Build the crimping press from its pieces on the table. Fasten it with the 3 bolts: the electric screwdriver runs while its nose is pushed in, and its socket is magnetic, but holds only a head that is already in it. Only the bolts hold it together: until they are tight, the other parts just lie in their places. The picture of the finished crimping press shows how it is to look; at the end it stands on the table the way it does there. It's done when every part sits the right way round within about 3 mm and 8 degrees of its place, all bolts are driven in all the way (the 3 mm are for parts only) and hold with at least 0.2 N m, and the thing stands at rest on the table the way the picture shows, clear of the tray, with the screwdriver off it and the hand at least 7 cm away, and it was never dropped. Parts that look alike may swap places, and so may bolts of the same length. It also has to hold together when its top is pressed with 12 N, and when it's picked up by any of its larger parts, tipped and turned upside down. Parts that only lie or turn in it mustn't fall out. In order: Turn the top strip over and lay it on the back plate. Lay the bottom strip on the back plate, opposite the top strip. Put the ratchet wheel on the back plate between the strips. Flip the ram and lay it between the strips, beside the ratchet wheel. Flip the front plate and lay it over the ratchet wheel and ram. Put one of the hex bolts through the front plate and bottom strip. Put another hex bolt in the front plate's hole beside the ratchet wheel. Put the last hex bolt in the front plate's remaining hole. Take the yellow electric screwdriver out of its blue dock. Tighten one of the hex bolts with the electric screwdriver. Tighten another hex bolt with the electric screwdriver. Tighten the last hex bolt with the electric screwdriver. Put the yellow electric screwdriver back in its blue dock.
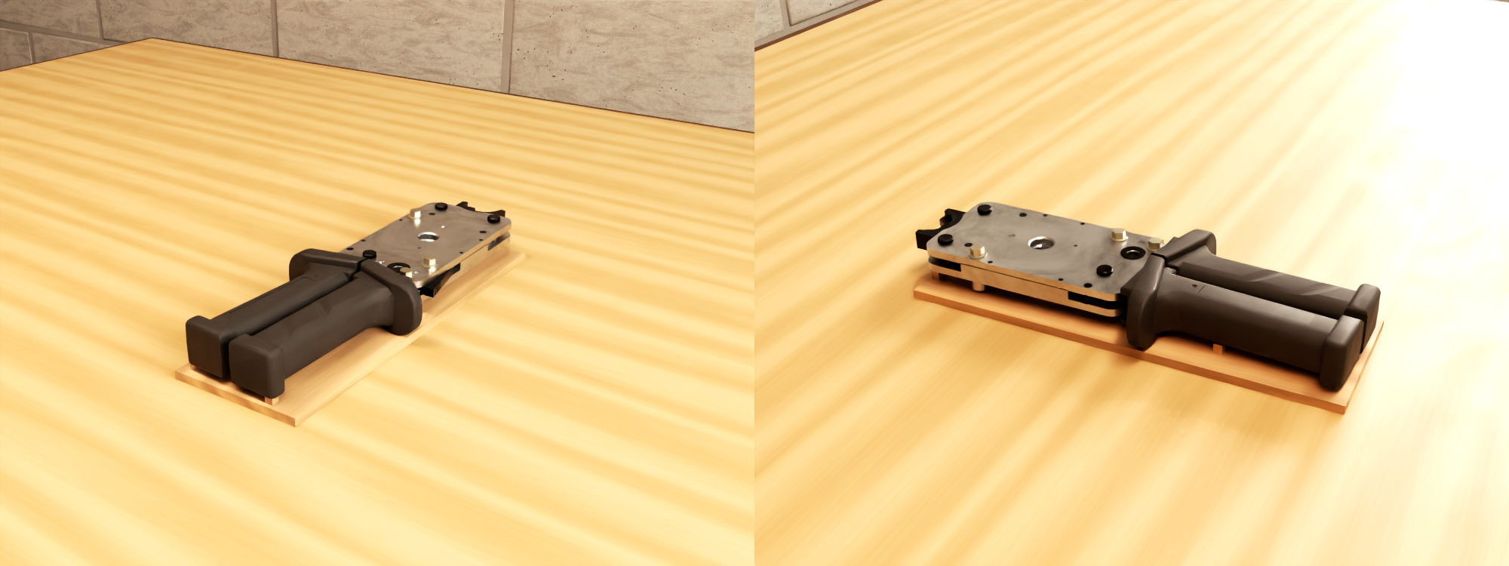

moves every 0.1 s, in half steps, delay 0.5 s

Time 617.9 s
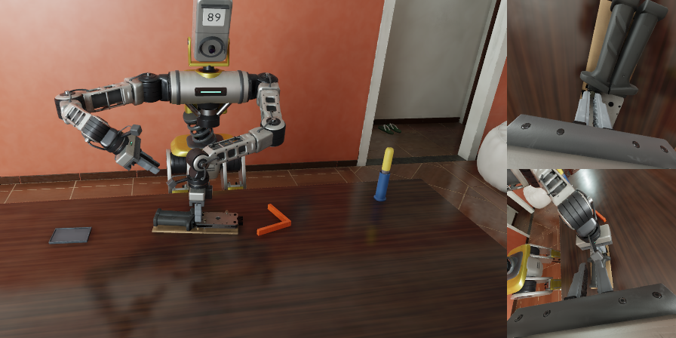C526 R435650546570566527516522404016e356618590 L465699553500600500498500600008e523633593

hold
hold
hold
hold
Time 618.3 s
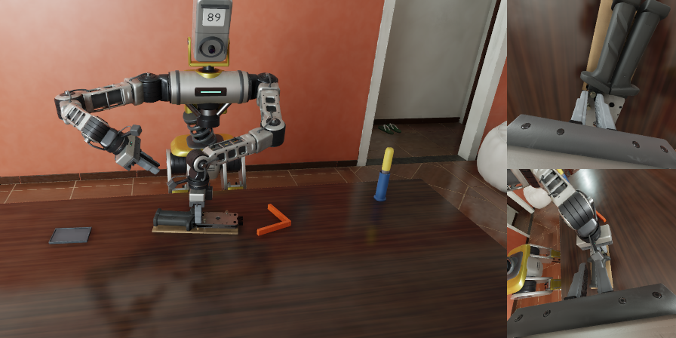C526 R435650546570566527516523404016e356618590 L465700552500600500498500600015e523634593

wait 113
R493498500 L499488502
R479492502 L499470502e505480494
R459484502e483492520 L503454502
R438480503 L511442506500498500540
R426478502 L532434511502498501540
R423482502 L556432519502498501528
R436482502 L574434525500498500500
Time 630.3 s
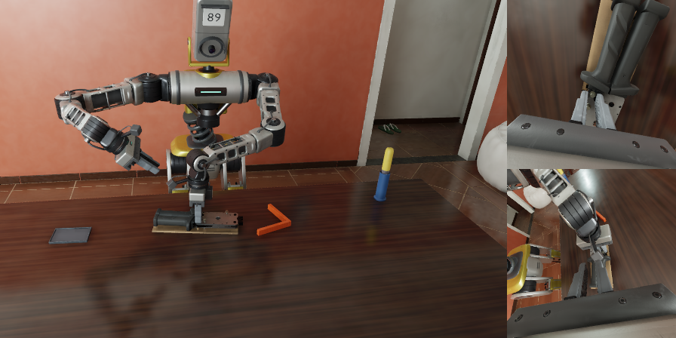C526 R434650546570566527516523404016e355618591 L465699553500600500498500600015e523633593

R452484504 L580438530500496500500
R470490503 L586444532
L591450536503498500500
L591452536501498498500
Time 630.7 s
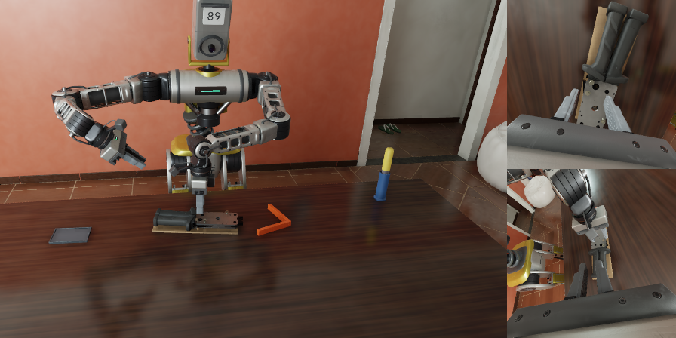C526 R422646546570566527516522404016e351617596 L468687554500600500497500600055e529626592

L591456536501496498500
R500500500 L592460534e576476552
L594464538503498500500
L594466538502498501500
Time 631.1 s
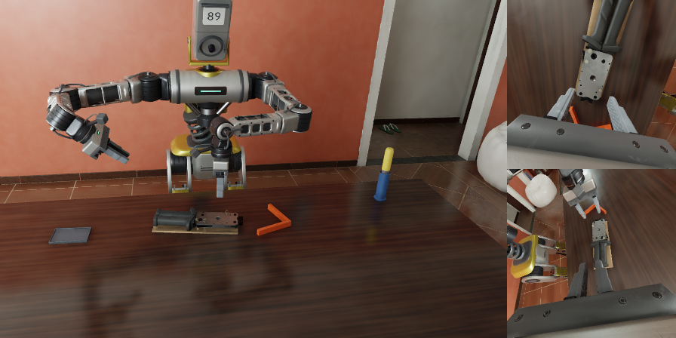C526 R411643547570566527516522404016e348616599 L484674560499600499495501600060e547621597

L596468539501496498500
L595466537501496498500
L594468535
L595468534500498500500
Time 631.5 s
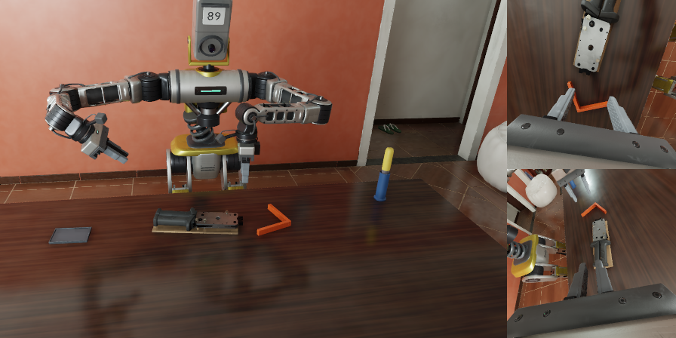C526 R411643547570566527516523404016e348615599 L504664567500600499493501600060e564616606

L596470535
L596474535501496498500
L595476534
L596478535
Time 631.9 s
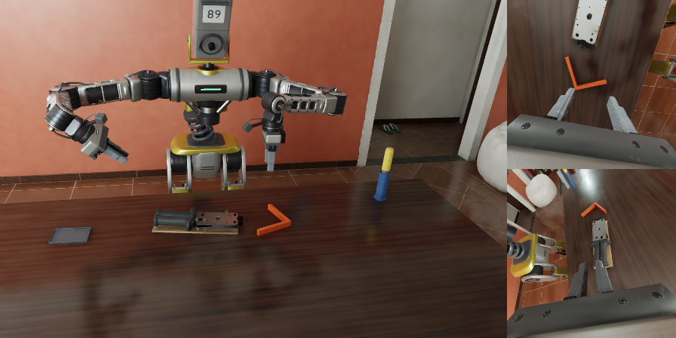C526 R411643547570566527516523404016e348615599 L524657576500600500491500600060e579613622

L598478536500498500500
L598480536500496500500
L596480535e507506560
L595482537501496498500
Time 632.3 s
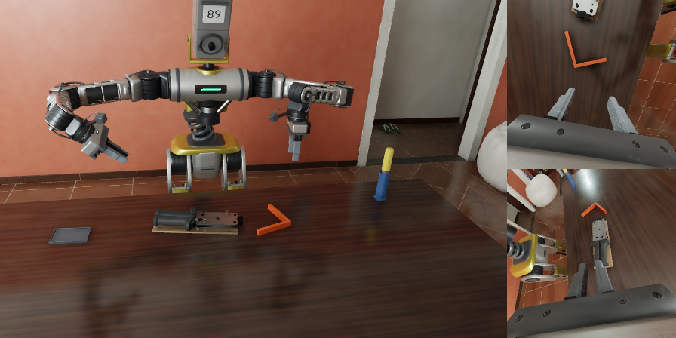C526 R411643547570566527516523404016e348615599 L544650583500600499489501599060e588611639

L594482538
L596482539501496498500
L600486540
L601490539500498500500
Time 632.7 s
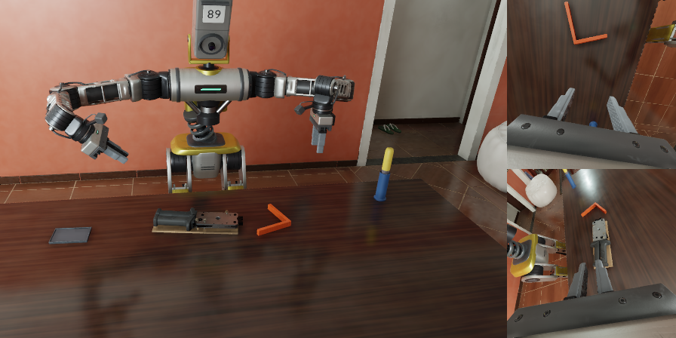C526 R411643547570566527516523404016e348615599 L565646591499600499487501599060e592611655

L602492537500498500500
L602496537501496498500e498508516
Re499498502 L602498537
L601502539500496497500e499504504
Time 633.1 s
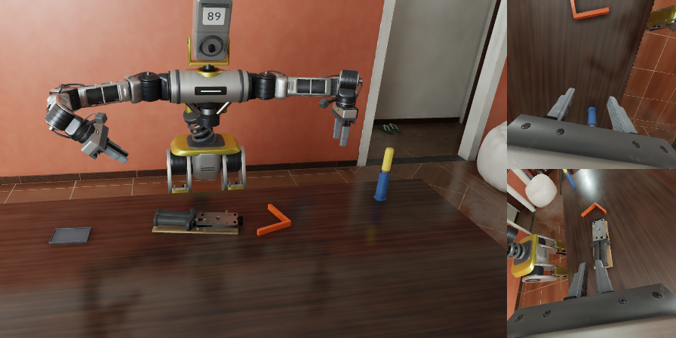C526 R411643547570566527516522404016e348616599 L586642599500600500485500599060e593612667

L600508537
L594522535500498500500
L586536529500498500500
L562546521
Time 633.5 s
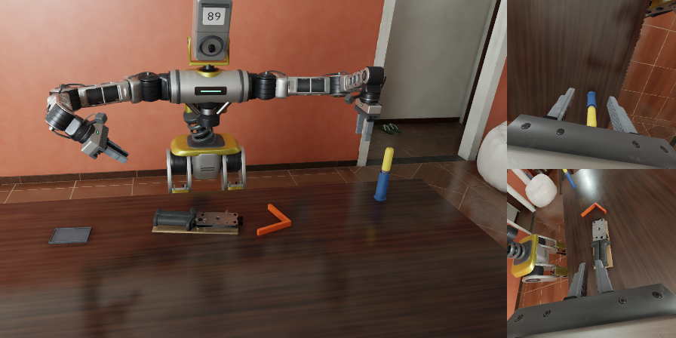C526 R411643547570566527516522404016e348616599 L607640607499600500483500599060e592612672

L531546508500498497500
R500500500 L510534500
hold
hold
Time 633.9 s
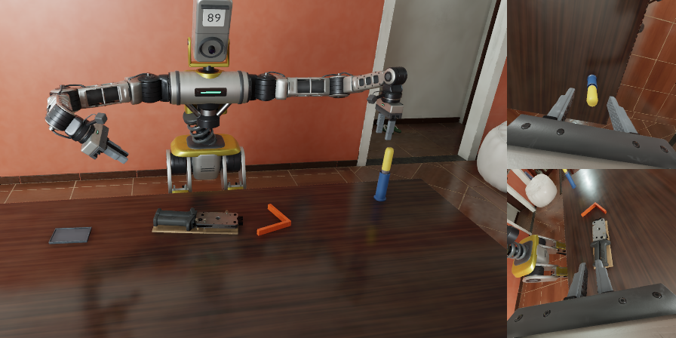C526 R411643547570566527516523404016e348616599 L628642615499600499481500598060e592613672

hold
L500500500
hold
hold
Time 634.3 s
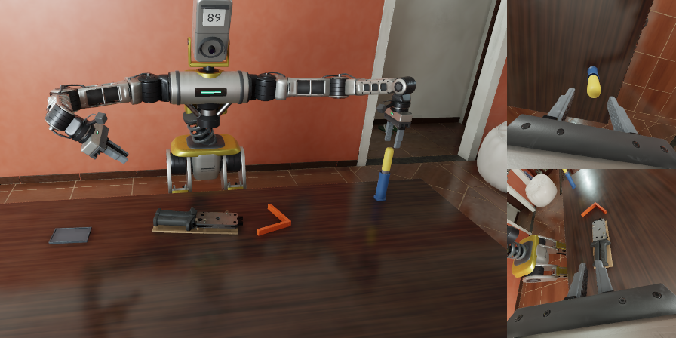C526 R411643547570566527516523404016e348616599 L637651618499600499480500598060e592613672

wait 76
L499508502
L499522504
L499536504
L499546504
L499548504
L498544503
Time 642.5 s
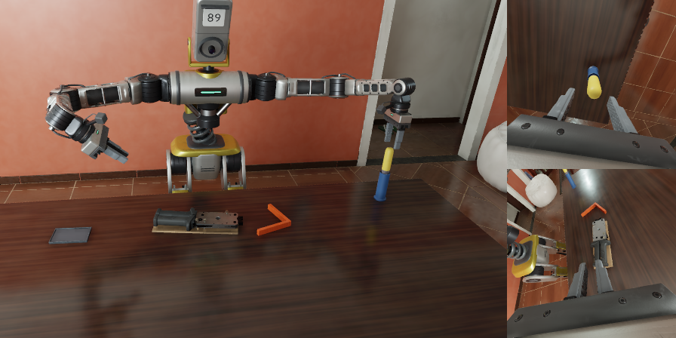C526 R411643547570566527516523404016e348616599 L637651618500600499480501598060e592613673

L497542500
L500542500
L500542500
L500538500
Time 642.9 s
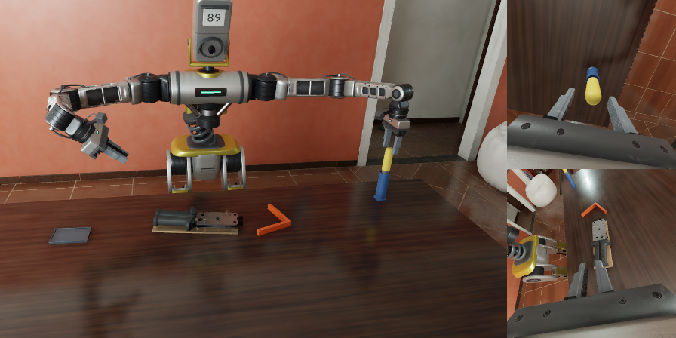C526 R411643547570566527516523404016e348616599 L637658619500600499480501598060e592614675

L499528502
L500512500
hold
L498500499500500500460
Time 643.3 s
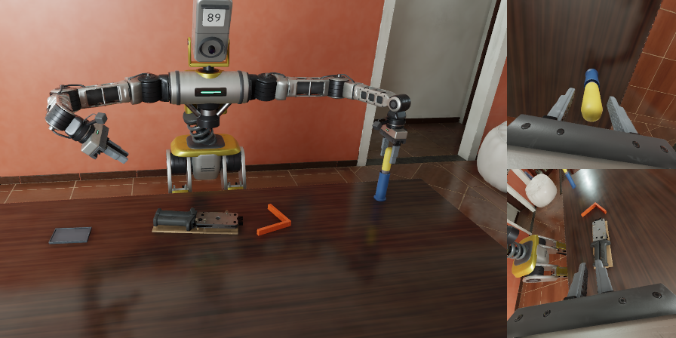C526 R411643547570566527516523404016e348616599 L636668619500600499480501598060e592614676

L500500500500500500460
L500500500500500500460
L501500498500500500490
L501500498500500500490
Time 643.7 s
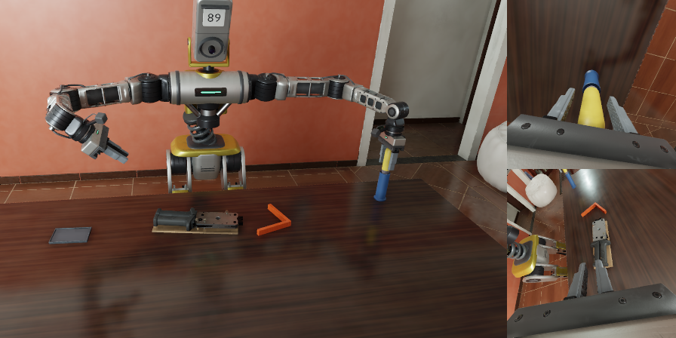C526 R411643547570566527516523404016e348616599 L636673620500600499480501598060e592615677

L501500498500500500490
hold
hold
hold
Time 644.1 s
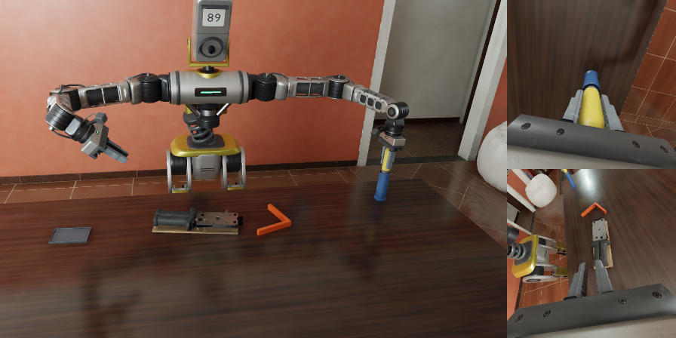C526 R411643547570566527516523404016e348616599 L636673620499600499480500598031e592615677

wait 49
L501498498
L501484498
L500464497
L498450499
L499448502
L499448502
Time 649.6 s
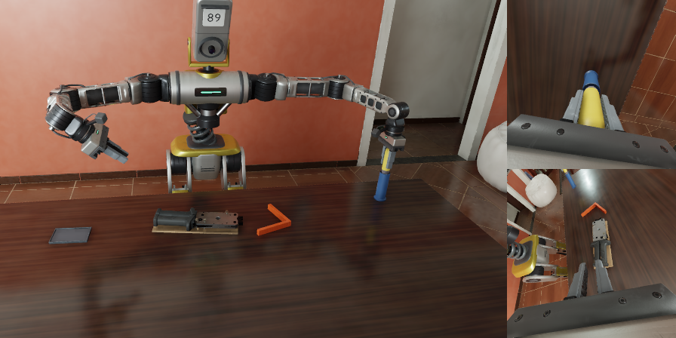C526 R411643547570566527516523404016e348616599 L636673620499600500479500598031e592615676

L500448500
L501448498
L503450500
L500450500
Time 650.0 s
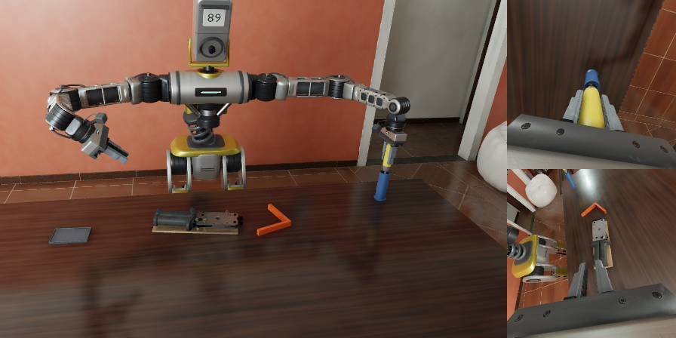C526 R411643547570566527516523404016e348616599 L636667619499600500480500598031e592614676

L497448500
L498448499
L499450494501498498500
L497452480500492500500
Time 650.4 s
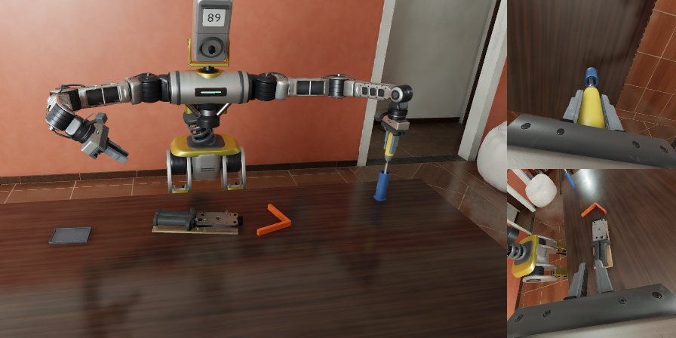C526 R411643547570566527516523404016e348616599 L636656619499600500480500598031e592614675

L494454465500486500500
L488454456500484500500e498474456
Re499500502 L472452447500480500500e497458468
L450448440498474499500e493452472
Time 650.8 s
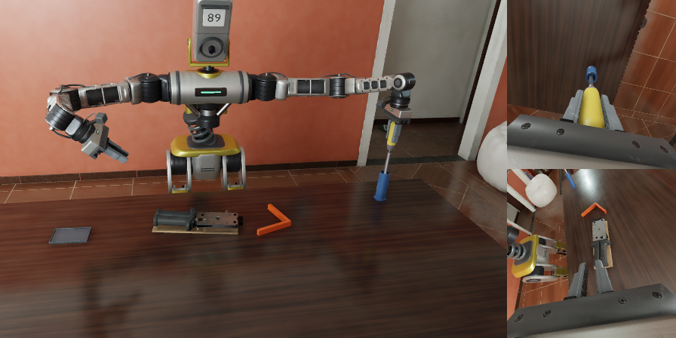C526 R411643547570566527516523404016e348616599 L636646619499600500480500598031e592613672

Re500508500 L432454437500472497500e492462474
L421454435500470500500
L415462436500470500500e493468472
L417480440499472502500
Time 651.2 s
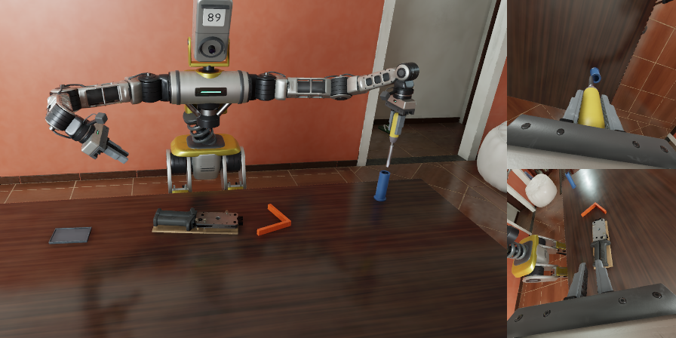C526 R411643547570566527516523404016e348615599 L635636613499600500471500596031e593611663

L413484442499472502500
L406488445500472500500
L402490447500472500500
L403492449499472502500e488484466
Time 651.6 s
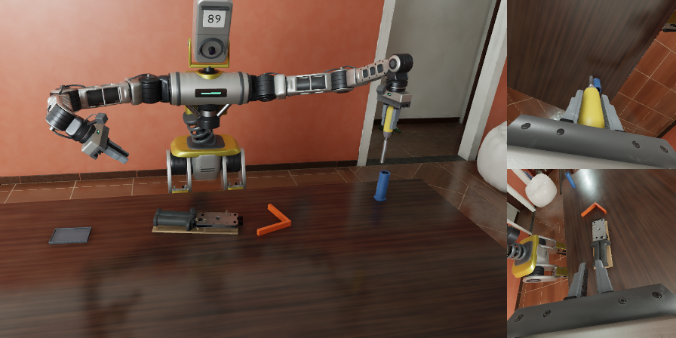C526 R411643547570566527516522404016e348616599 L622626600500600500453500588031e591603658

L405494453499472502500
L405494453500472500500
L404498451500472500500
L406502452499472502500e478482453
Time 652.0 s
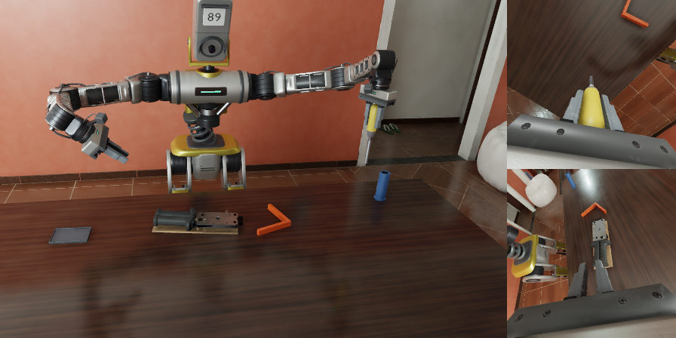C526 R411643547570566527516523404016e348616599 L603623588500600500436500577031e590599651

L405504456499472502500
L403504459499472502500
L402508461500472500500
L402510461500472500500e463484450
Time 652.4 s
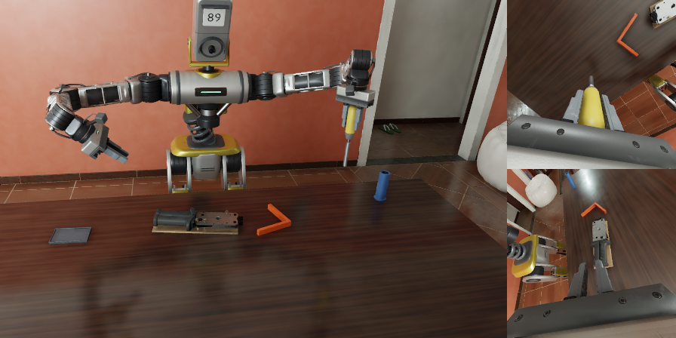C526 R411643547570566527516523404016e348616599 L583622577500600500422500562031e587596643

L402512461499472502500
L402512464499472502500
L402514464499472502500
L404516465500472500500e448488449
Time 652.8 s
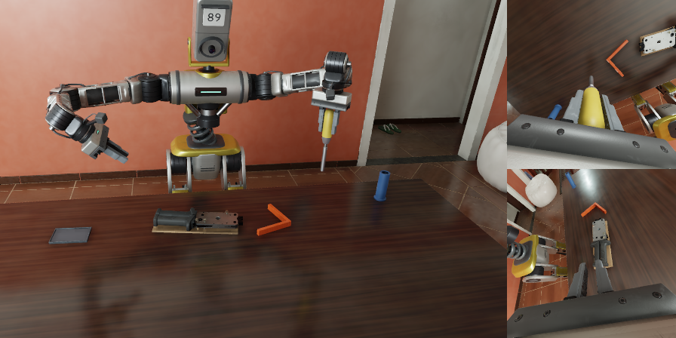C526 R411643547570566527516522404016e348616599 L562623568500600500410500545031e582593633

L403520469500472500500
L402522471500472500500
L400524473499472502500e439498454
L399526474499472502500
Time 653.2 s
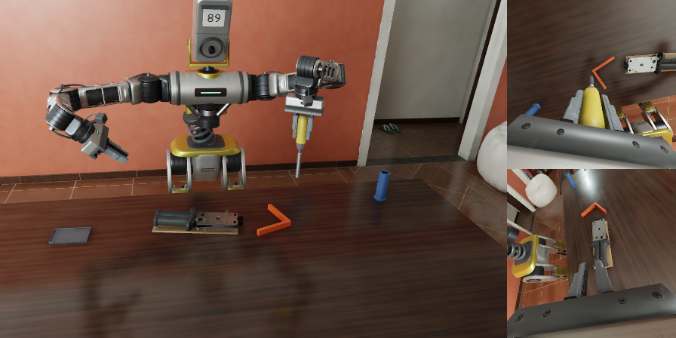C526 R411643547570566527516523404016e348616599 L541626559500600500403500525031e573590621

L401530478500472500500
L403534479500472500500
L404536485499472502500e431506468
L406540489499472502500
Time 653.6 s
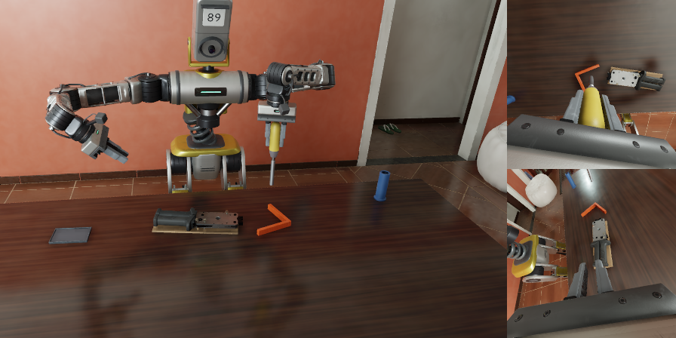C526 R411643547570566527516522404016e348616599 L520630552500600500400500504031e561589610

L410546497497472500500
L412556504498472499500
L422564517500474500500
L437570528499474502500e471522488
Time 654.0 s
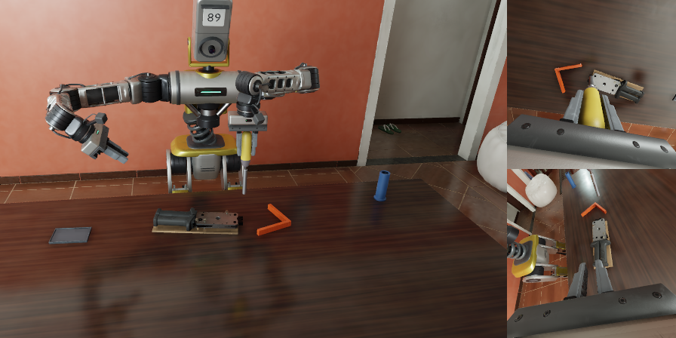C526 R411643547570566527516523404016e348616599 L499637547500600501401500483031e547590600

L460562530499478502500
L482546524500486500500
L495526514502494501500
L499510504
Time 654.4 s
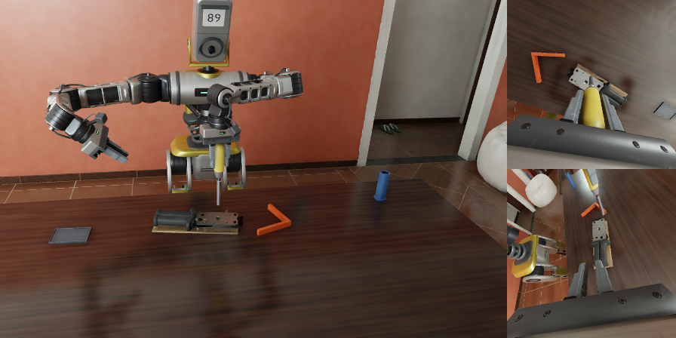C526 R411643547570566527516523404016e348616599 L479648546500600500407500463031e532594595

hold
hold
hold
hold
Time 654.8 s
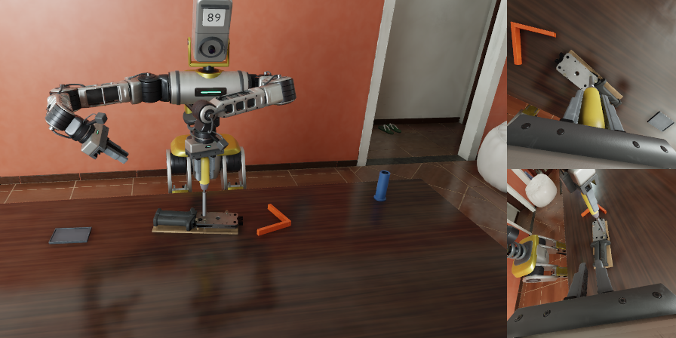C526 R411643547570566527516523404016e348616599 L470661552500600500414500449031e528598593

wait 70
L500500500
L502502497
L502504497
hold
hold
hold
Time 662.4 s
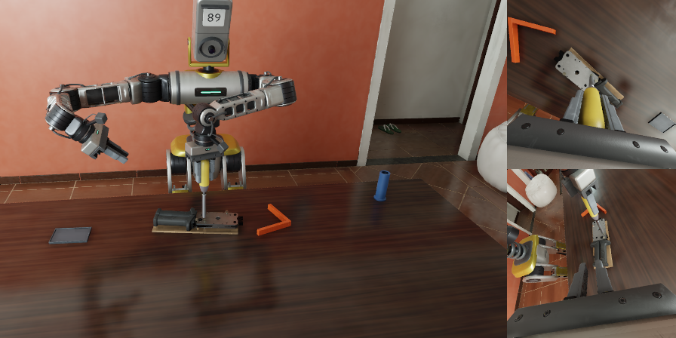C526 R411643547570566527516523404016e348616599 L470662552499600500414500449031e529599593

hold
hold
hold
hold
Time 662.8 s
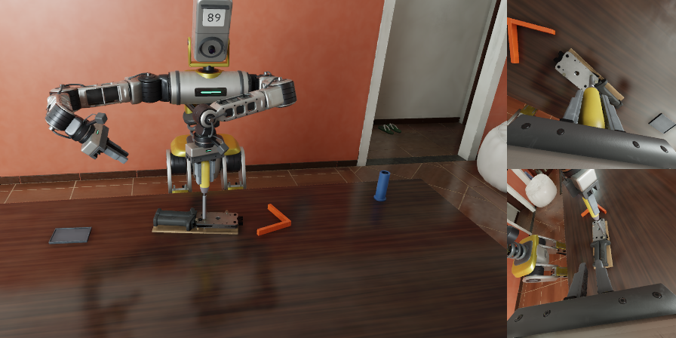C526 R411643547570566527516523404016e348616599 L470663552499600500414500449031e529599593

hold
L501500498
L501506498
L500512500
L499512502
L499514502
L500516500500500500500
L500512500
L500512500
hold
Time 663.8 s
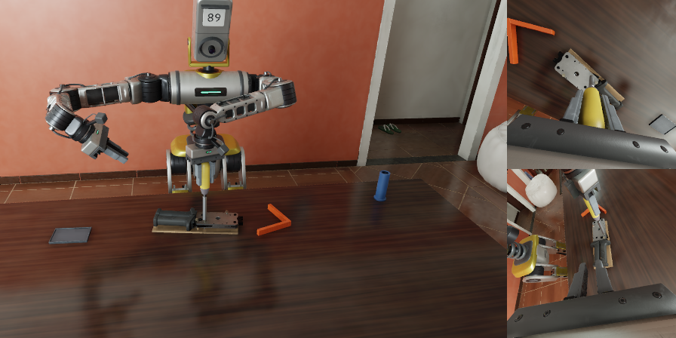C526 R411643547570566527516523404016e348616599 L470664552500600500414500448031e529600593

L500514500
L500514500
hold
hold
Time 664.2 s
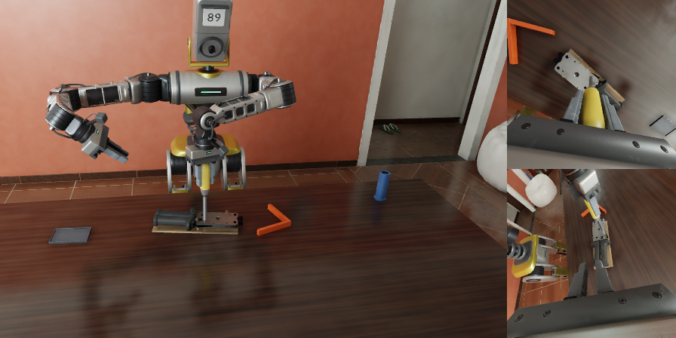C526 R411643547570566527516522404016e348616599 L470665552500600499414500448031e529601593

L500514500
L500514500
hold
L499512502
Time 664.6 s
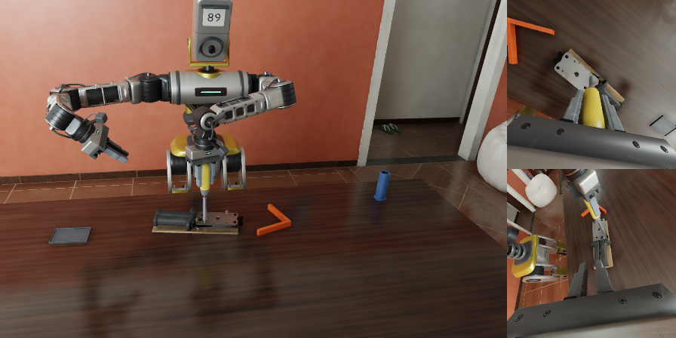C526 R411643547570566527516522404016e348616599 L470665552500600500414500448031e529601592

L499514502
hold
L500512500
L500514500
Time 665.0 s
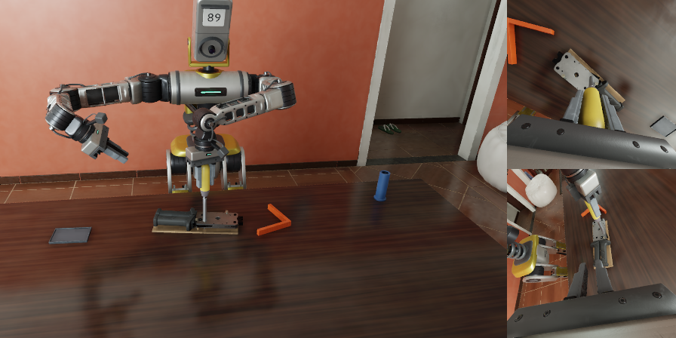C526 R411643547570566527516522404016e348616599 L470666552500600500414500448031e529601592

hold
hold
L499514502
hold
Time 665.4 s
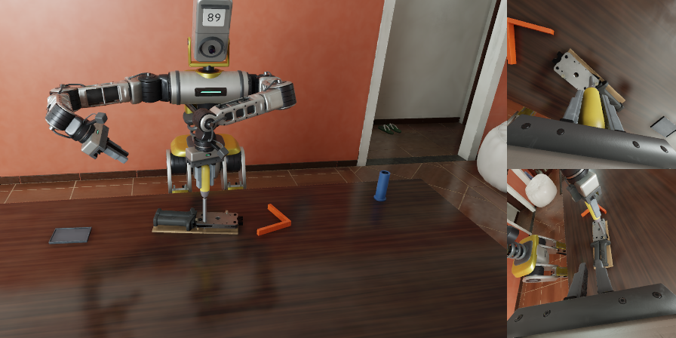C526 R411643547570566527516522404016e348616599 L470666552500600499414500448031e529601592

L500514500
L500514500
hold
L499514502
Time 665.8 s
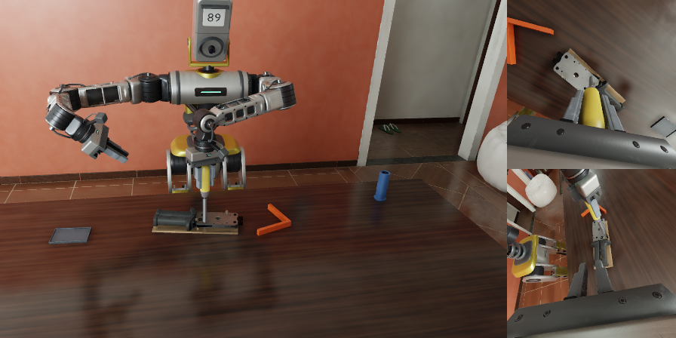C526 R411643547570566527516522404016e348616599 L470667552500600500414500448031e529602592

hold
L500514500
L500514500
L500516500
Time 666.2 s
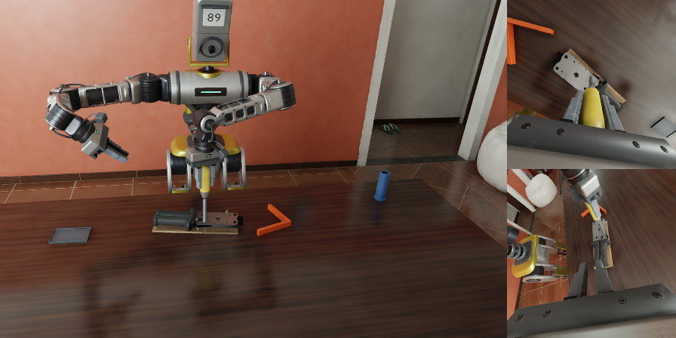C526 R411643547570566527516522404016e348616599 L470667552500600500414500448031e529602592

hold
hold
hold
hold
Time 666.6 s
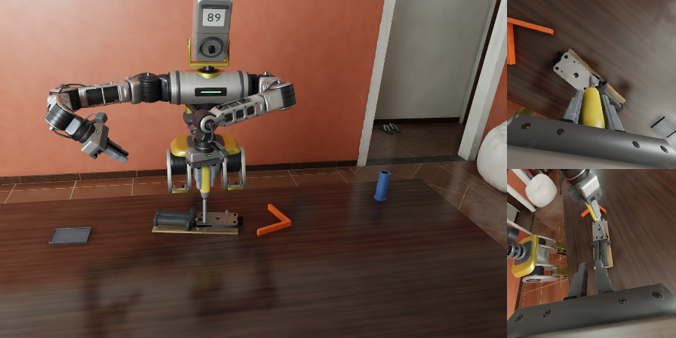C526 R411643547570566527516522404016e348616599 L470667552500600500414500448031e529602592

hold
L500514500
hold
L500516500
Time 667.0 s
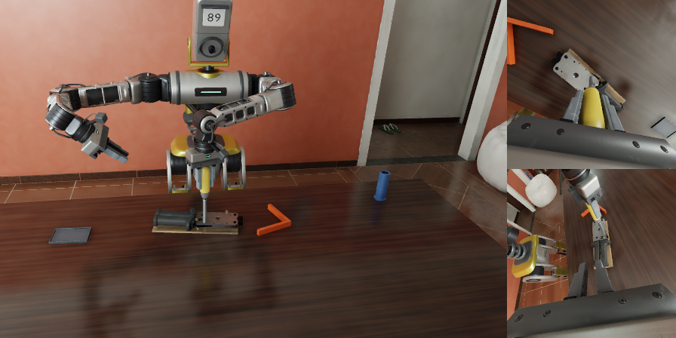C526 R411643547570566527516522404016e348616599 L470668552500600500414500448031e529602592

hold
hold
hold
hold
Le497708500
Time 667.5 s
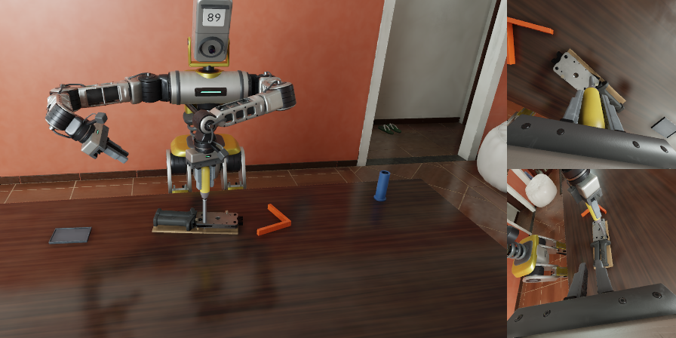C526 R411643547570566527516522404016e348616599 L470668552500600500414500448031e529602592

Re500504500
hold
hold
L506514495
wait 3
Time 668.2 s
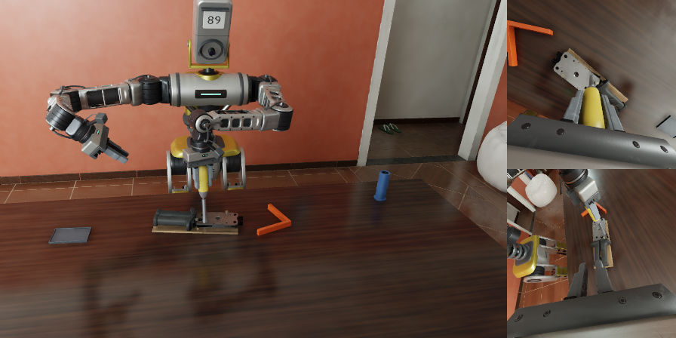C526 R411643547570566527516523404016e348617599 L469667553502600500413502451031e528619591

L502512497
L502502497
L502490497
L500476497
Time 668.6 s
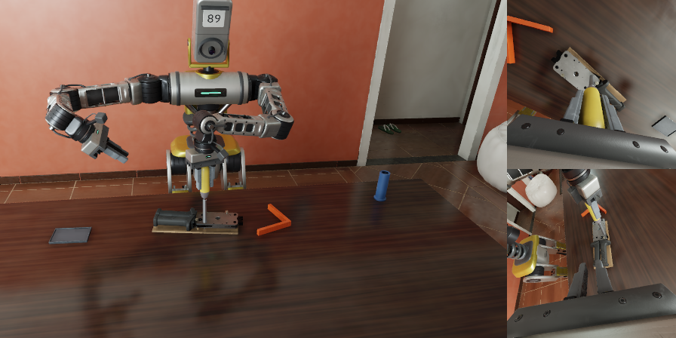C526 R411643547570566527516522404016e348616599 L470668552499600501414500449031e528627592

L494464498e498466496
L476458499
L459470504
L465490504
L482510501
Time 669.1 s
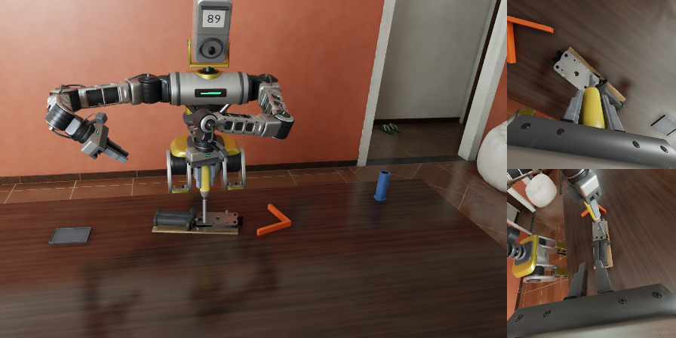C526 R411643547570566527516523404016e348616599 L470667552499600501414500449031e528626592

L494514501
hold
hold
hold
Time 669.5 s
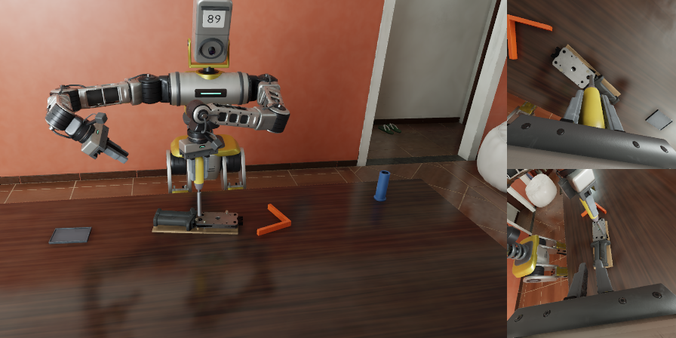C526 R411643547570566527516523404016e348617599 L464660552500600500414500449031e524621591

hold
hold
hold
hold
hold
